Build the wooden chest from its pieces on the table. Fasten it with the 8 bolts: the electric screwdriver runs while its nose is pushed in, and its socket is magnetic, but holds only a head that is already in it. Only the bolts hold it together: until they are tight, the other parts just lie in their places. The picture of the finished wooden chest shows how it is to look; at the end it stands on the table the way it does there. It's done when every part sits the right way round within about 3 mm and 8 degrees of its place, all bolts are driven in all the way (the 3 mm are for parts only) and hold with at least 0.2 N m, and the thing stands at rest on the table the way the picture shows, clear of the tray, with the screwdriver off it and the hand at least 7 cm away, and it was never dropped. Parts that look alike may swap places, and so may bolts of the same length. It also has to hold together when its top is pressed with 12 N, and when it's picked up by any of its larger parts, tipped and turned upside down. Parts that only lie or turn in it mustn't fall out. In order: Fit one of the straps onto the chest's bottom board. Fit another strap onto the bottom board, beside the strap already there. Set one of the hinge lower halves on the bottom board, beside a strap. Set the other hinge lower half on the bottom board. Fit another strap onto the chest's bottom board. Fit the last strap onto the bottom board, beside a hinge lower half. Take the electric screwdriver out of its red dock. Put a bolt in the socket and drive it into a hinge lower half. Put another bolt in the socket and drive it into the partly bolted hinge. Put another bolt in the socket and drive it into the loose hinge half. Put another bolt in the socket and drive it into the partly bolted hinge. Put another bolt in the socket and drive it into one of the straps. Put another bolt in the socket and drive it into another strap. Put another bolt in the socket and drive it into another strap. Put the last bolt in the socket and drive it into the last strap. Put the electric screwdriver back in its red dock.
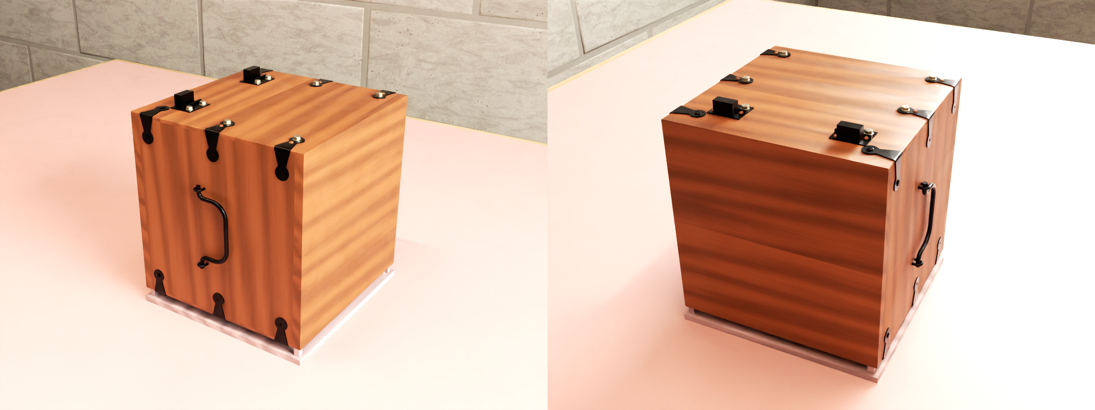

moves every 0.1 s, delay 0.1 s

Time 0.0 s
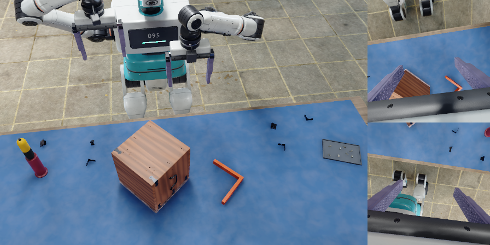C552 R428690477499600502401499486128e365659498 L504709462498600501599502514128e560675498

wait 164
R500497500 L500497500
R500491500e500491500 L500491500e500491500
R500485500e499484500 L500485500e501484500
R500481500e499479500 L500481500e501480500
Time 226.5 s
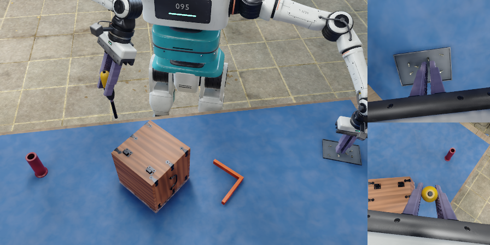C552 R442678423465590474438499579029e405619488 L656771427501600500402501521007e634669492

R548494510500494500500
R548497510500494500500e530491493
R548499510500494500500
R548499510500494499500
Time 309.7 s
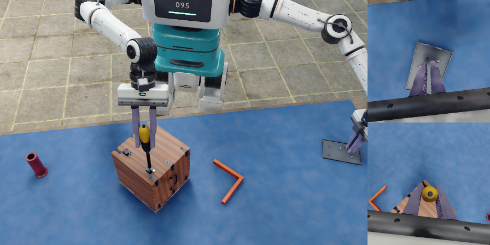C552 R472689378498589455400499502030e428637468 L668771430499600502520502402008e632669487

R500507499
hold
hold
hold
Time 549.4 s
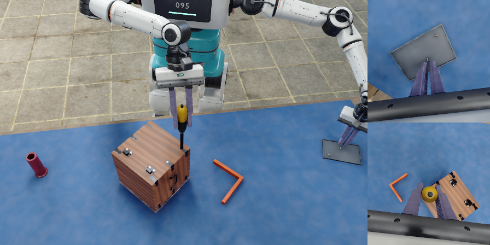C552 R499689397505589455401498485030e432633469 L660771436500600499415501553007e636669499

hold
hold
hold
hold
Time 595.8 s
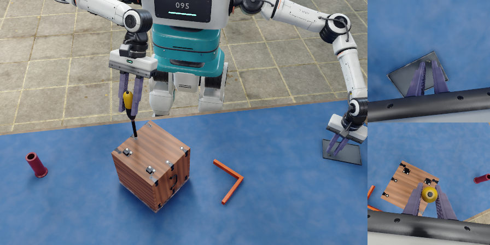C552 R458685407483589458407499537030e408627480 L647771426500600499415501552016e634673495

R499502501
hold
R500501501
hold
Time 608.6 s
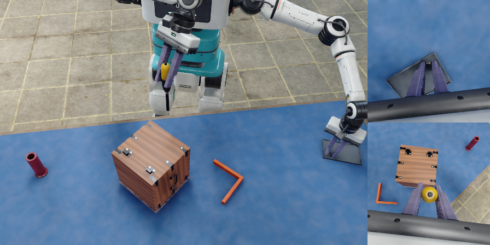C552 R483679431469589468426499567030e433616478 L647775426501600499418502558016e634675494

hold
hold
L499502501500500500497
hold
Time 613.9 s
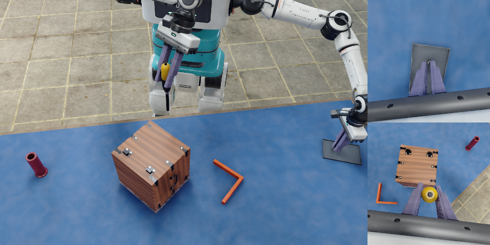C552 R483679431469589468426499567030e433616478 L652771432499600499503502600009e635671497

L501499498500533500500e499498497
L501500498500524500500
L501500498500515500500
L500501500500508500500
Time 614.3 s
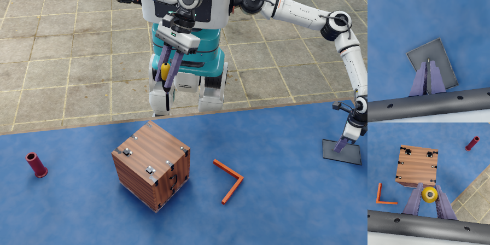C552 R483679431469589468426499567030e433616478 L653771431498600499551502586009e635671496

hold
L500499500500501500500
hold
L500500500
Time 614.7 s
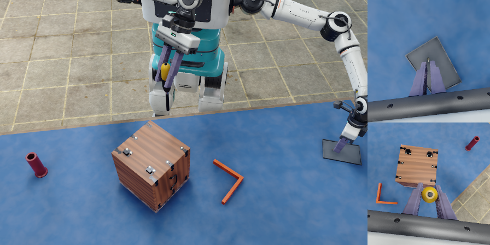C552 R483679431469589468426499567030e433616478 L653771431498600499558502582009e635672496

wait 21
L500501500500500500503
L501503500500500500503
L501505500500500500503
L501507500500500500496
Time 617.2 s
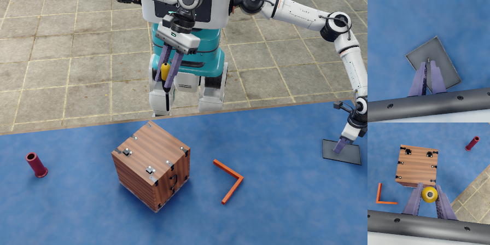C552 R483679431469589468426499567030e433616478 L653771431498600499558502582012e635672496

L500508500
L500507500
L500504500500500499505
L500502500
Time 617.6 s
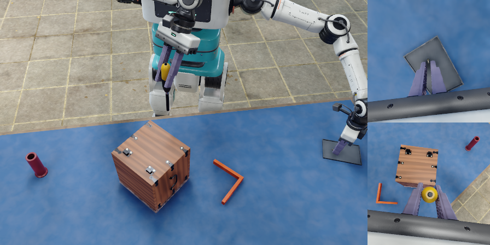C552 R483679431469589468426499567030e433616478 L653775431498600499558502582006e634674495

hold
hold
hold
hold
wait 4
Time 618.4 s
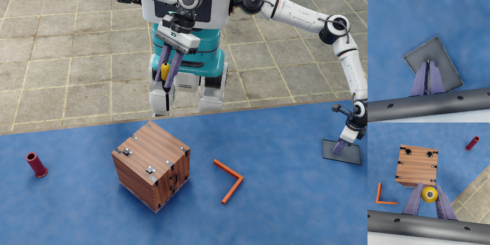C552 R483679431469589468426499567030e433616478 L653775431498600499558502582007e634674495

hold
hold
hold
hold
L500500500500500500493
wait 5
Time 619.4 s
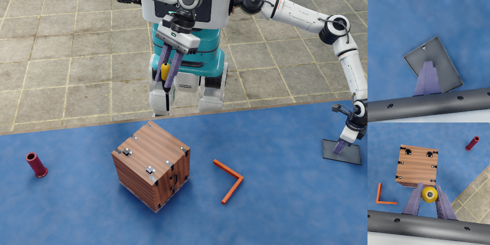C552 R483679431469589468426499567030e433616478 L653775431499600499558502582000e634674495

hold
hold
hold
hold
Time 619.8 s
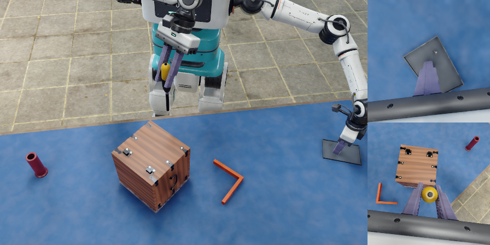C552 R483679431469589468426499567030e433616478 L653775431499600499558502582000e634674495

hold
hold
L500500500500500500514
L500500500500500500509
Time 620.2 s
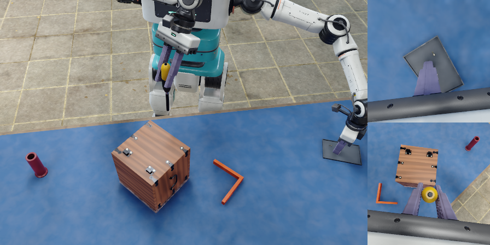C552 R483679431469589468426499567030e433616478 L653775431499600499558502582000e634674495

hold
hold
hold
hold
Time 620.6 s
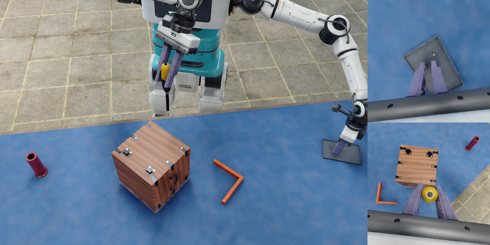C552 R483679431469589468426499567030e433616478 L653775431498600499558502582008e634674495

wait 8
L500498500
L500496500
L500494500
L500493500
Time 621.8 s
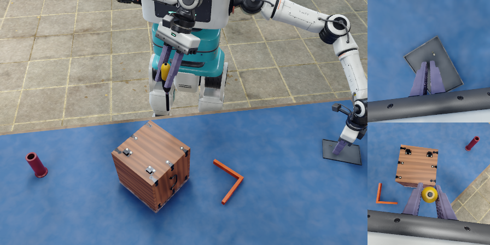C552 R483679431469589468426499567030e433616478 L653774431499600499558501582008e634673495

L500493500
L499495500
L499496500
L500497500
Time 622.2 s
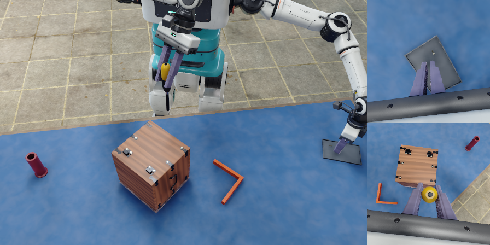C552 R483679431469589468426499567030e433616478 L653771431499600499558501582008e635672496

hold
hold
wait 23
L500500501500499500500
L500499501500493500500
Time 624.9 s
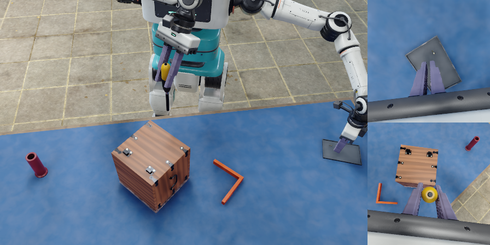C552 R483679431469589468426499567030e433616478 L653771431499600499558501582008e635672496

L499499501500485500500
L498499502500473500500
L497499503500462500500
L497498503499458500500
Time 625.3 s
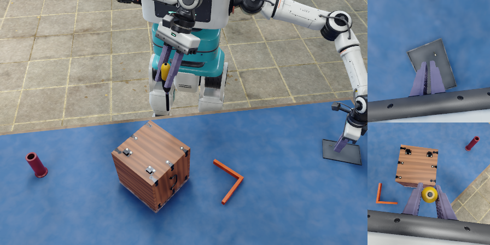C552 R483679431469589468426499567030e433616478 L653770431499600499536501593008e635671496

L497498503499457500500
L498498504500456501500
L497498504500456501500
L497498503500456500500
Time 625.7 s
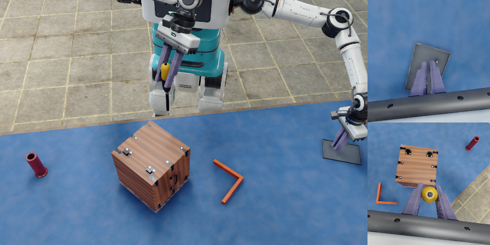C552 R483679431469589468426499567030e433616478 L651770432500600498471501596008e636669498

L497498503500456500500
L497498504500456500500
L497499504500456500500
L497499503500456500500
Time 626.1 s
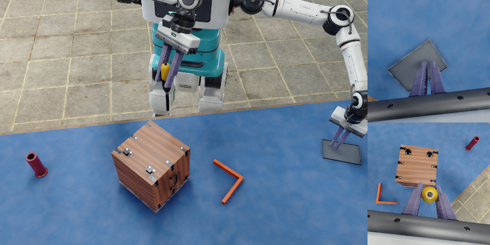C552 R483679431469589468426499567030e433616478 L651769433501600499417501556008e636667500

L497498503500456500500
L498498504500456500500
L497499504500456500500
L497499503500456500500
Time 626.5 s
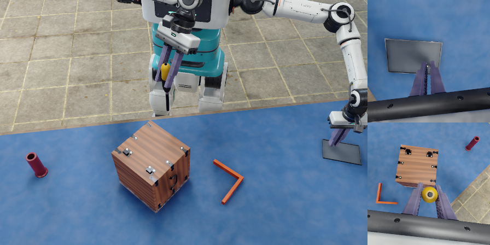C552 R483679431469589468426499567030e433616478 L650768434501600500400501492008e637665501

L497499503500456500500
L497499504500456500500
L497499504500456500500
L497500503500456500500
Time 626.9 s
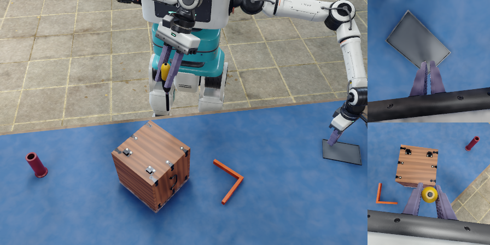C552 R483679431469589468426499567030e433616478 L650768436501600501427502431008e637664502

L497503502500460500500
L498506502500473500500
L500507502500486500500
L500506501
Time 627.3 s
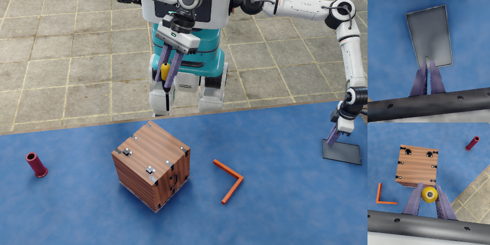C552 R483679431469589468426499567030e433616478 L649769438500600502476502403008e637663502

L500503500500499500500
L500501500
hold
hold
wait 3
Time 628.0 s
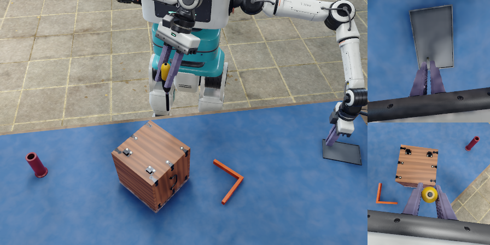C552 R483679431469589468426499567030e433616478 L649771438500600502480502402008e637664502

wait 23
L500501500
L500503500500499500500
L500505500500498500500
L501507500500498500500
L501508500
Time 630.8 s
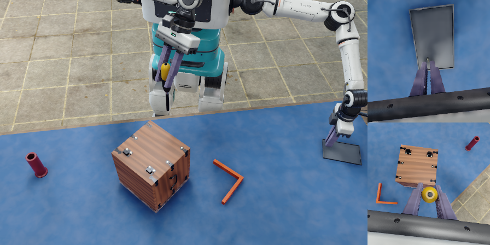C552 R483679431469589468426499567030e433616478 L649772438500600502482502402008e637665502

L499507500
L499505500
L500503500
L501502500
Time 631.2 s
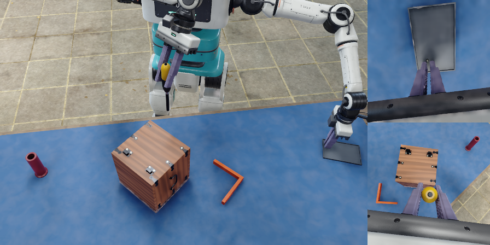C552 R483679431469589468426499567030e433616478 L649775438500600502483502402008e637667501

hold
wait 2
L500501500500499500500
hold
hold
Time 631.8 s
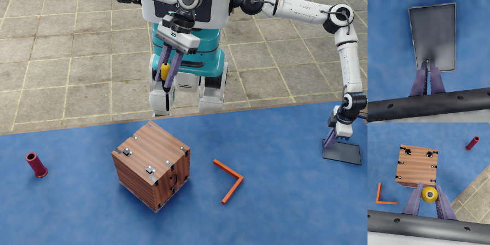C552 R483679431469589468426499567030e433616478 L649775438500600502483502401008e637667501

hold
hold
L501501500500500500492
hold
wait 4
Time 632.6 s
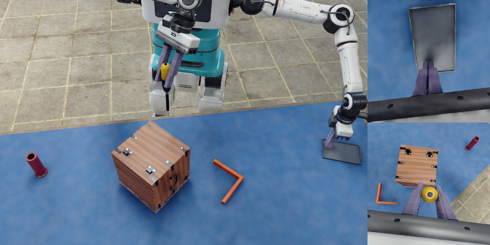C552 R483679431469589468426499567030e433616478 L649775438500600502484502401001e637667501

hold
hold
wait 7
L500499501
L499495501
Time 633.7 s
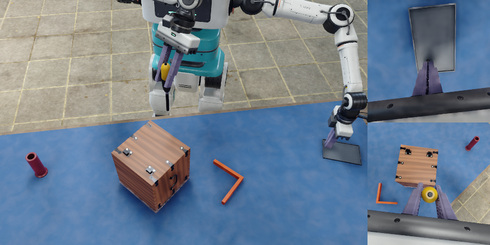C552 R483679431469589468426499567030e433616478 L649775438500600502484502401002e637667501

L494486500500504502500
L486477500501509504500
L473474499502517507500
L459476498502526510500
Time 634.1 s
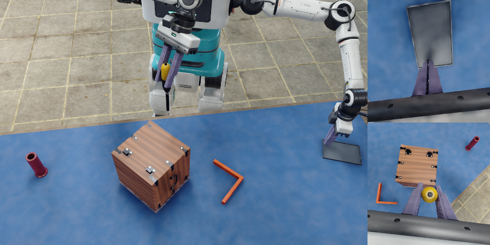C552 R483679431469589468426499567030e433616478 L646769438498600502477502403002e637664502

L452480497501530512500
L450484497500531514500
L449486497498531515500
L448487497497531515500
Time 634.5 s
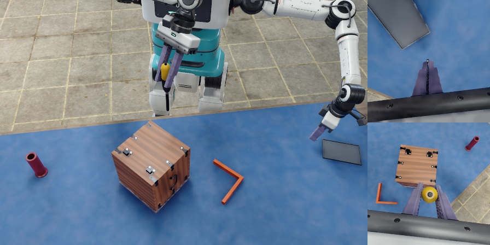C552 R483679431469589468426499567030e433616478 L626760436483598508438495422002e637663502

L448486497496531516500
L449486498494531516500
L450487499492530517500
L449487498491529517500e495509488
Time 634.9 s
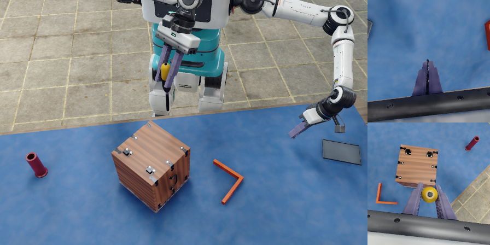C552 R483679431469589468426499567030e433616478 L602754435465593514412473460002e636668498

L447487497490528517500
L447487496489527518500
L447487497488526519500
L449487498486525519500
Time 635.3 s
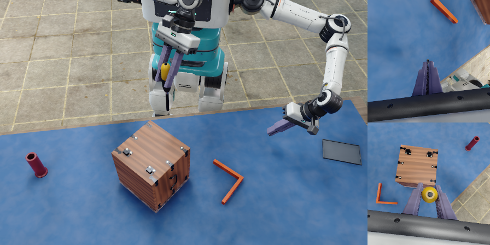C552 R483679431469589468426499567030e433615478 L578748433449584519415447506002e633673492

L449487498485524519500e491514486
L449487498484523519500
L449486498483522519500
L449487499483521520500
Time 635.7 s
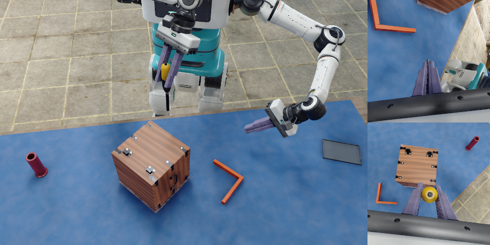C552 R483679431469589468426499567030e433616478 L555741432434571523444432548002e629680486

L449488498482519520500
L450490496481518520500
L450489497480516520500
L450487498480515520500
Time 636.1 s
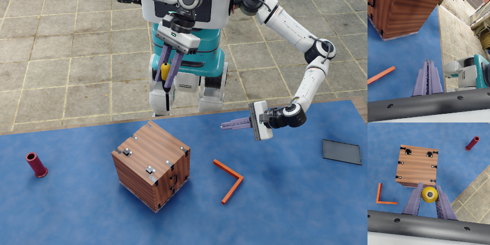C552 R483679431469589468426499567030e433616478 L532735432422557528484439578002e621690479

L451487499479514520500
L451488498479512520500
L451487499480510519500
L451486501480509518500e474518489
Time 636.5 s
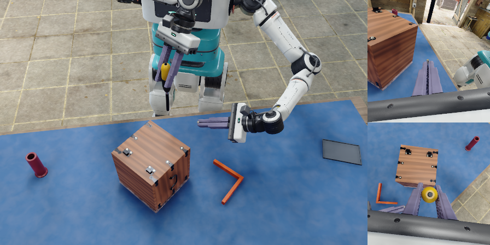C552 R483679431469589468426499567030e433616478 L510729431413540530517467593002e610700473

L454485504483507515500
L459486505488505511500
L472489504493502507500
L486494503
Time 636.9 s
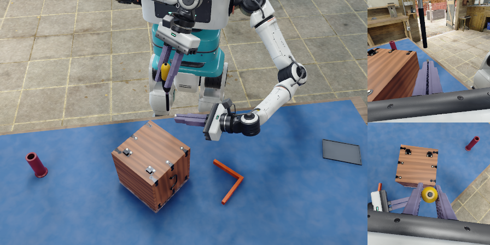C552 R483679431469589468426499567030e433616478 L490723433409527532533497595002e599707469

L494498503
L497499502
hold
L500499500
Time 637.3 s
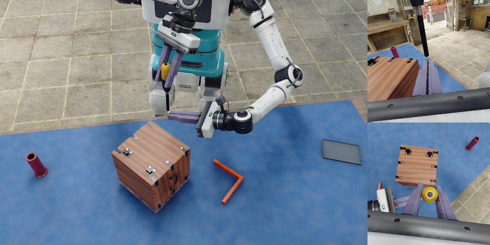C552 R483679431469589468426499567030e433616478 L485721434409526531533500595002e597708468

hold
hold
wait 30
R500501500
R500503500
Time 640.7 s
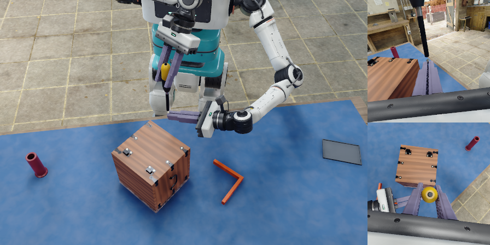C552 R483679431469589468426499567030e433616478 L485721434409526531533500595002e597708468

R501504500
R501503500
R501502501
R500502501
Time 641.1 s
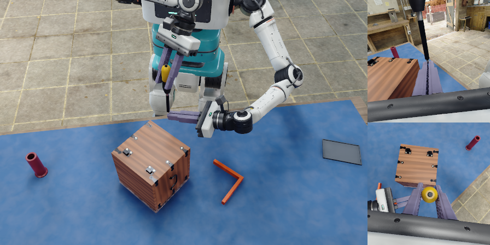C552 R484681431469589468426499567030e433617478 L485721434409526531533500595002e597708468

hold
R500501500500497500500
R502501500500490500500
R502500500500484500500
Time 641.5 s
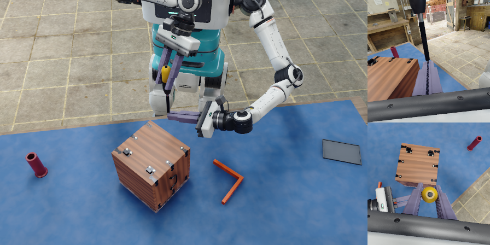C552 R484682431471589466423499564030e432617478 L485721434409526531533500595002e597708468

R501500499500482500500
R501500499501482500500
R502500499501482500500
R503500499501483500500
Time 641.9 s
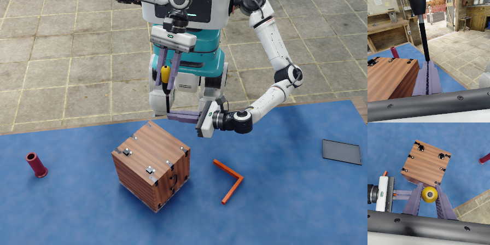C552 R484682431481589459409499541030e425618479 L485721434409526532533500595002e597708468

R503499499501483500500e485502503
R503499500501482500500
R503499501500482500500
R503500502501482500500
